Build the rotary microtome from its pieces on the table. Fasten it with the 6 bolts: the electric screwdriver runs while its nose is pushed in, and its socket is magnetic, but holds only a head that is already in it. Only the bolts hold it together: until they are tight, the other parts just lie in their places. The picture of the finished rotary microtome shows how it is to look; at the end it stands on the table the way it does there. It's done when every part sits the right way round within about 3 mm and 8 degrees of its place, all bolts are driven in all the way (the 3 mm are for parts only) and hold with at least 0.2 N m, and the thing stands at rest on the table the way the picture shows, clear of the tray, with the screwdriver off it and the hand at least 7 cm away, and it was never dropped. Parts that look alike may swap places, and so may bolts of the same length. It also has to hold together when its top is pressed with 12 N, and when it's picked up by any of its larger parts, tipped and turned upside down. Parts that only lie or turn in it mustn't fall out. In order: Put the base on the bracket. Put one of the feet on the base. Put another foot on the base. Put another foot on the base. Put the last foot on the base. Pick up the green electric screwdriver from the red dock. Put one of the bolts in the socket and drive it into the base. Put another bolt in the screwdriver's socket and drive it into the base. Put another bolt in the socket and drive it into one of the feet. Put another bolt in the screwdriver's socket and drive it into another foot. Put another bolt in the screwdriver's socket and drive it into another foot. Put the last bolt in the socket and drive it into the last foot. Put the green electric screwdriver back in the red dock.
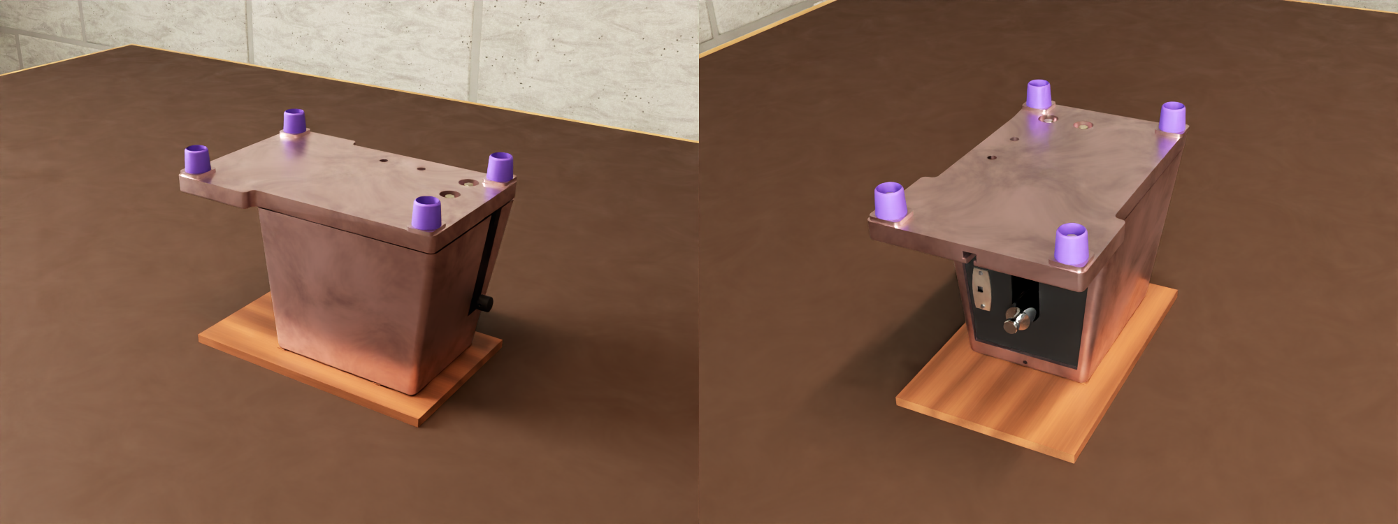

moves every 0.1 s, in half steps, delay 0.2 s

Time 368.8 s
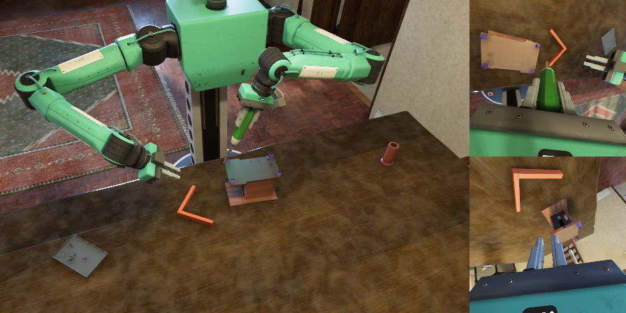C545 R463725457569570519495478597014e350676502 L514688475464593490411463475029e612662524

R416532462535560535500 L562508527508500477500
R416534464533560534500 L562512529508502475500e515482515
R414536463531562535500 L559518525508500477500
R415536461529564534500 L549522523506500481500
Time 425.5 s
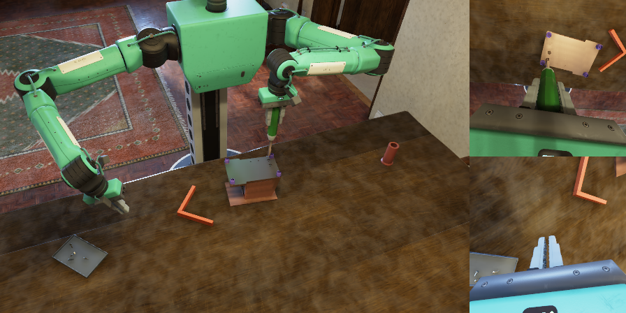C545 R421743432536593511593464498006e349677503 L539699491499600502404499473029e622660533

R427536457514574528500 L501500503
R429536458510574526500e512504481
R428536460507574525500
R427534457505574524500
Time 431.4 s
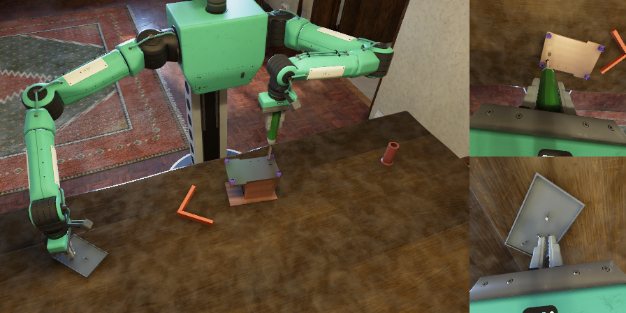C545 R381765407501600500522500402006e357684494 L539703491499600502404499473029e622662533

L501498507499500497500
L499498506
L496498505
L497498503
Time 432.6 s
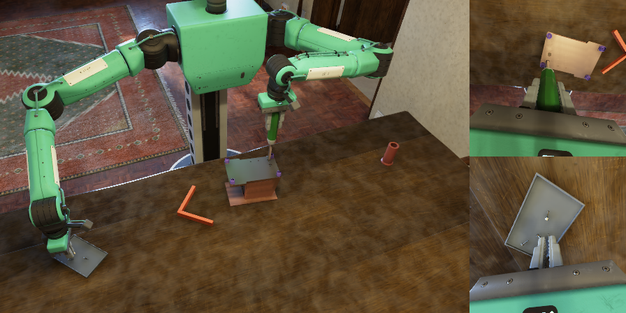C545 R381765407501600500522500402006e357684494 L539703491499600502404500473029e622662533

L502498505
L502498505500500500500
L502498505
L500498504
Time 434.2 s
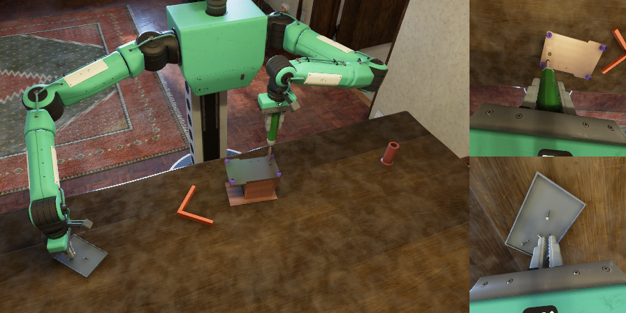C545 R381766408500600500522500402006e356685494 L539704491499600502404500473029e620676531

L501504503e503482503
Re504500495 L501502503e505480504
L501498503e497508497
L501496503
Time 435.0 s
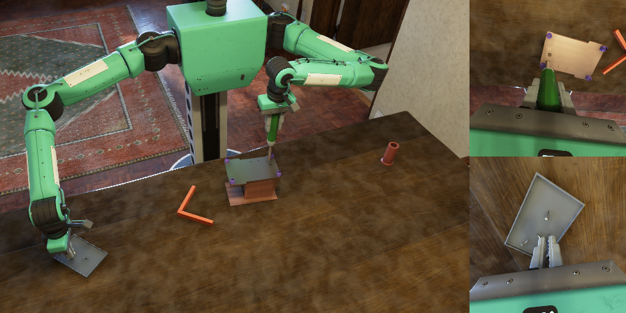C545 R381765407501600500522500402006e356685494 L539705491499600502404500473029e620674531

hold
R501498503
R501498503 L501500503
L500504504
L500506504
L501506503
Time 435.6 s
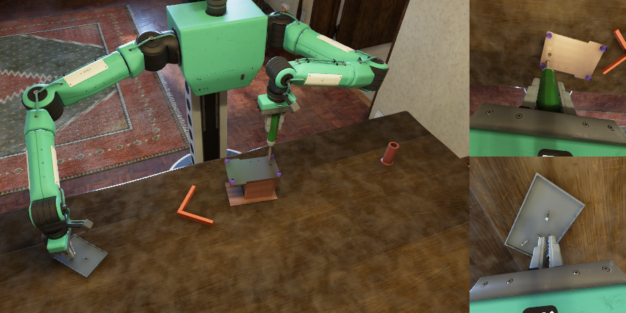C545 R381765407501600500522500402006e356684494 L539705491499600502404500473029e620674531

L501506503
L501506503
L501506503
L501506503
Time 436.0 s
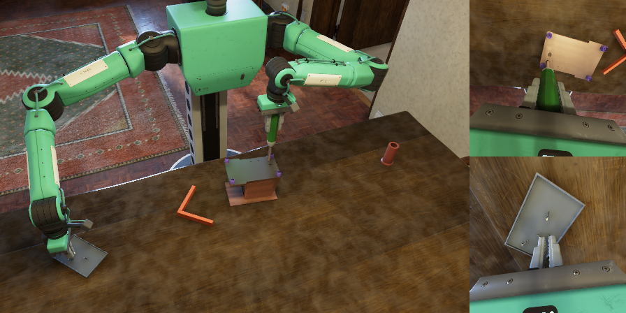C545 R381765407501600500522500402006e356685494 L539705491499600501404500473029e620674531

hold
L501506503
L501508503
hold
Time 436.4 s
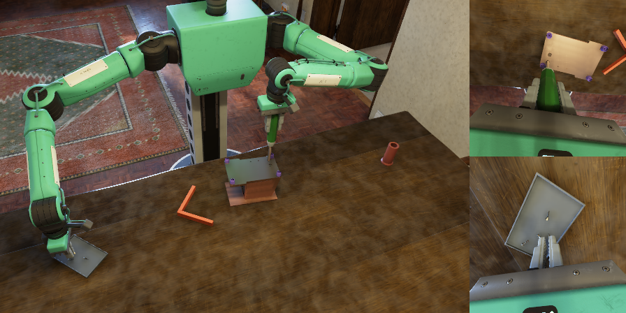C545 R381765407501600500522500402006e357685494 L539705491499600502404500473029e620674531

hold
hold
hold
L501506503
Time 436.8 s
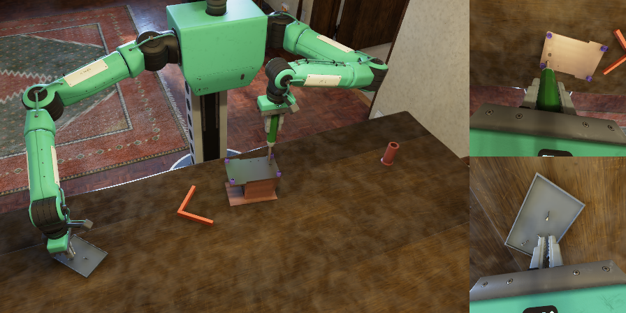C545 R381765407501600500522500402006e357685494 L539706491500600501404500473029e620674531

hold
L501508503
hold
hold
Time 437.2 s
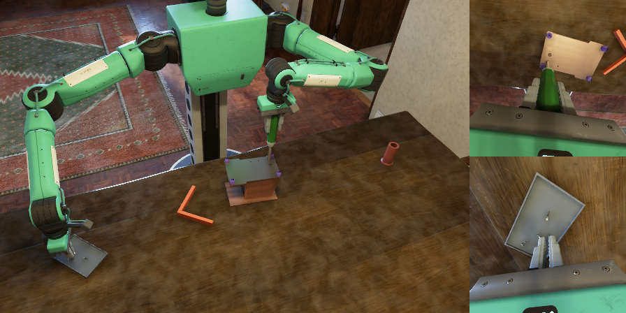C545 R381765407501600500522500402006e357685494 L539706491500600502404500473029e620674531

hold
hold
hold
hold
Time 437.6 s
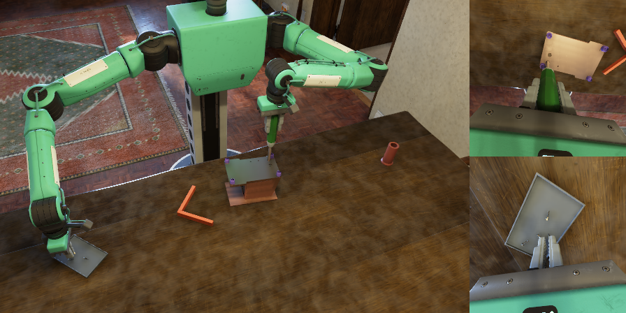C545 R381765407501600500522500402006e357685494 L539706491500600502404500473029e620675531

hold
hold
L501506503
hold
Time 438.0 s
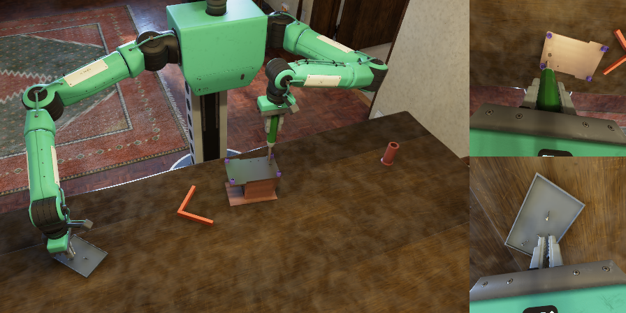C545 R381765407501600500522500402006e357685494 L539706491500600502404500473029e620675531

Le484568491
hold
hold
Le505498504
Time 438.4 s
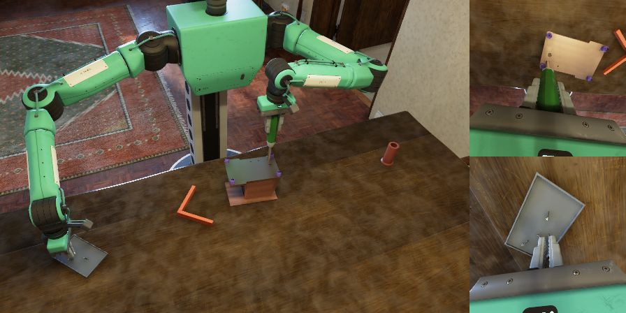C545 R381765407501600500522500402006e357684494 L539706491500600501404500473029e619679530

Le507488505
Re503506497 L500506504e507482505
Le507484503
L501506503e506484502
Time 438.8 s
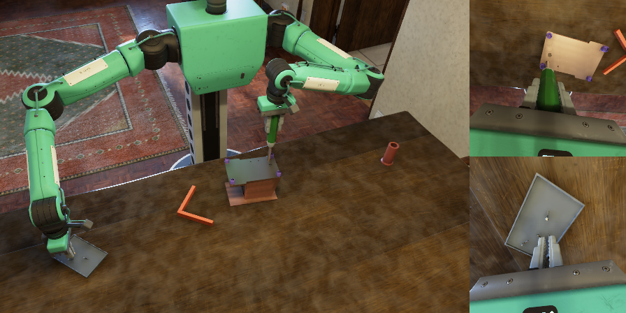C545 R381765407501600500522500402006e357683494 L539706491499600502404500473029e619681530

Le505484504
Re504496495 Le505482504
Le505482504
Re502510496 Le505484504
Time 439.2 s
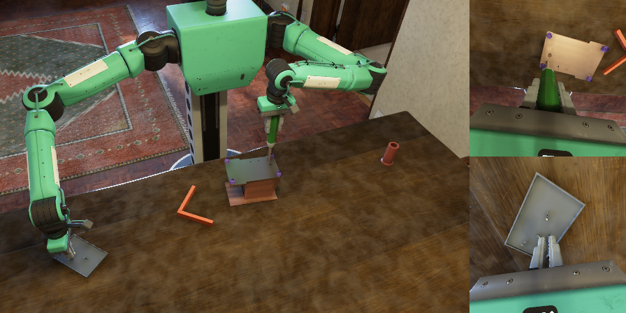C545 R381765407501600500522500402006e357684494 L539706491499600502404500473029e620677531

Le503480503
Re501512498 L501508503e503486503
Le503482503
Re501512498 L501508503
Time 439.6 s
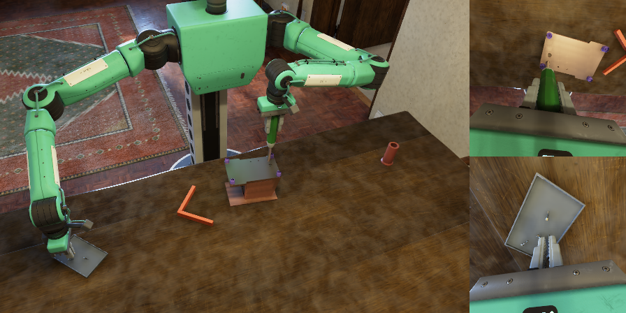C545 R381766408500600500522500402006e357684494 L539707491499600501404500473029e621672532

hold
hold
hold
hold
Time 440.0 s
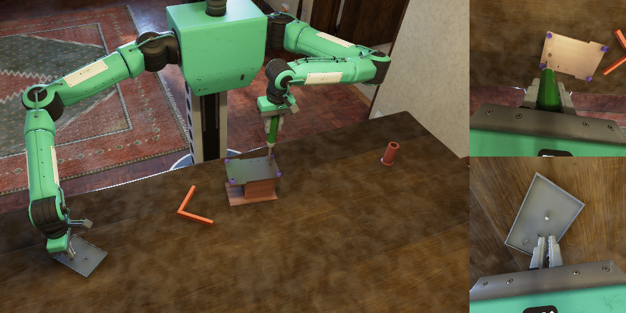C545 R381765407501600500522500402006e356684494 L539706491500600502404500473029e621668532

hold
hold
hold
L500506504
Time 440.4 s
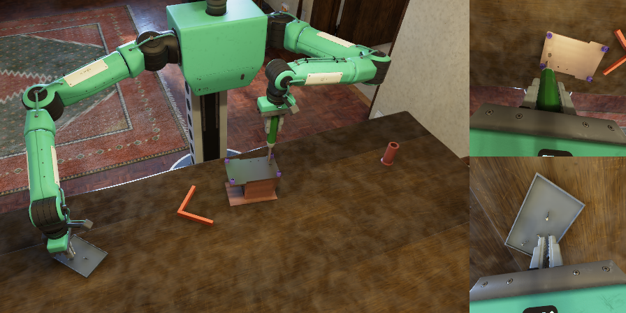C545 R381765407501600500522500402006e356685494 L539707491499600502404500473029e621669532

hold
hold
hold
hold
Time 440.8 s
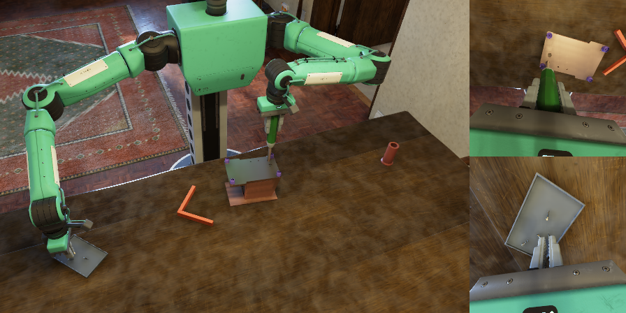C545 R381765407501600500522500402006e356685494 L539707492500600501404500473029e621669532

hold
hold
hold
hold
hold
hold
hold
hold
hold
hold
hold
hold
L501506503
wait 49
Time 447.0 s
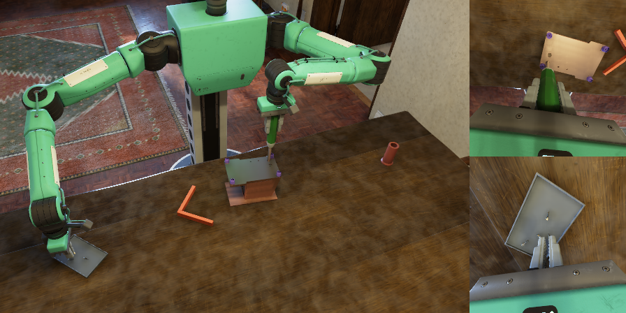C545 R381765407501600500522500402006e357685494 L539707491500600501404500473029e621669532

hold
hold
hold
hold
hold
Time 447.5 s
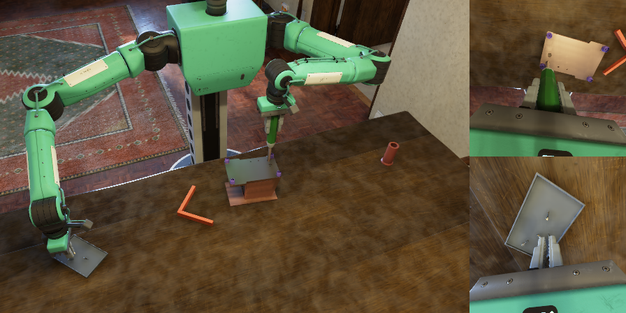C545 R381765407501600500522500402006e357685494 L539707491500600501404500473029e621669532

hold
hold
hold
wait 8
R504496502500502500500 L501504503
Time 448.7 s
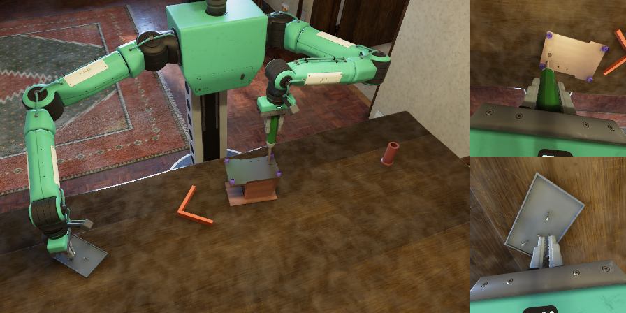C545 R381765407501600500522500402006e357685494 L539707491500600501404500473029e621669532

R513492501500512500500 L501502503
R525488502500524500500 L501496503
R544490504500542500500 L499484502
R555496504500554500500 L497472501499500502500
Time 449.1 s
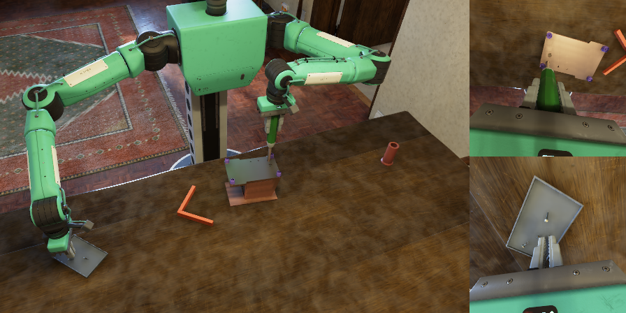C545 R383765407501600500516500401006e357685494 L539707491500600501404500473029e621668532

R549502504500548500500 L490456498498500506500
R533504504499536502500 L482448492496500509500
R518504503500518500500 L470446483494500513500
R507502503500506500500 L460448476495500517500
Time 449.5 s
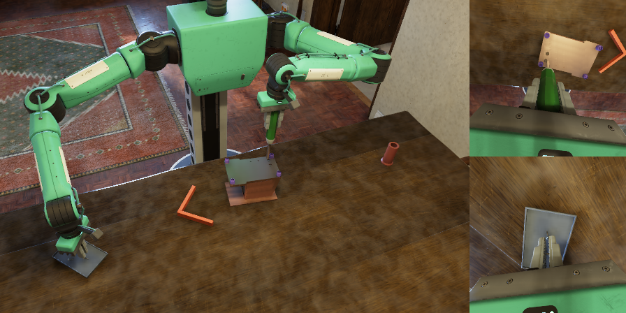C545 R392765408500600500483500401006e358685492 L538701491497600501404497473029e621666532

L455456474493500521500
L450462474492500523500
L448470473492500525500
R501496503 L445474470492500525500
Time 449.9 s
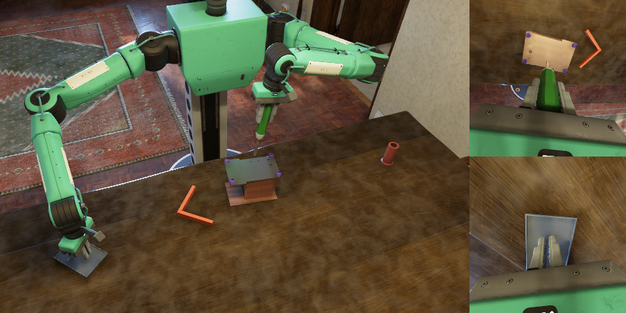C545 R394765408500600500478500402006e359686491 L530692486486599497405486473029e617664528

L446478468492500525500e477514482
Re504500495 L444480467492500525500
L444488469492500523500
L444496469493500521500
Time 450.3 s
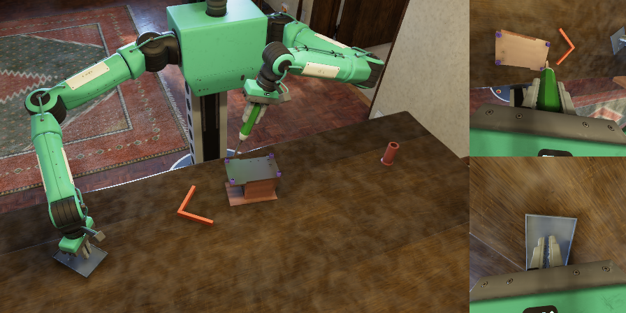C545 R394765408500600500478500402006e359686491 L519687479470595492409469475029e613667525

L450508474495500517500
L459508478496500514500
L474508489496500509500
L488504497
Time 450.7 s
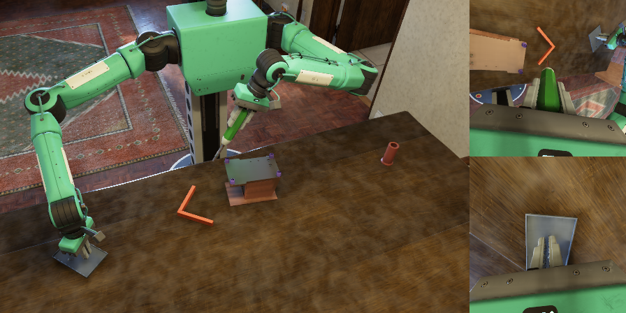C545 R394765408500600500478500402006e359686491 L507686472456589488414454476029e608671521

L497500503
hold
L501498503
hold
hold
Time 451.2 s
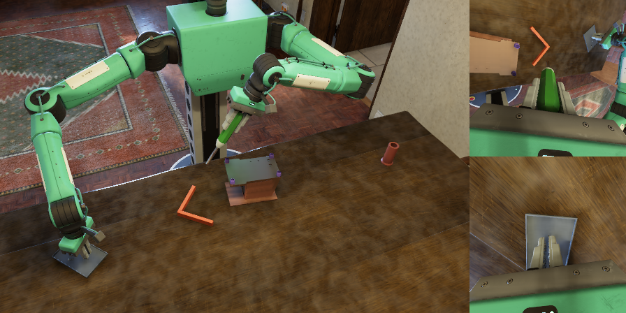C545 R394765408500600500478500402006e359686491 L503688470453587487416451477029e606673519

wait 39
R501500503500498500500
R500508504500494500500
R498514504500492500500
R497518503500492500500
R498516504500494500500
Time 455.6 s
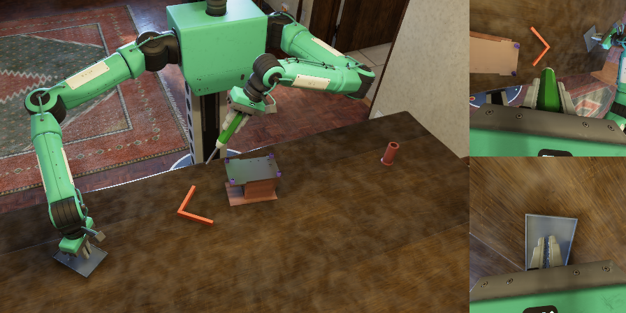C545 R394766408500600500480500402006e359686491 L503688470453587487416451477029e606673519

R498512504500496500500
R499508502
R499510502
R499510502
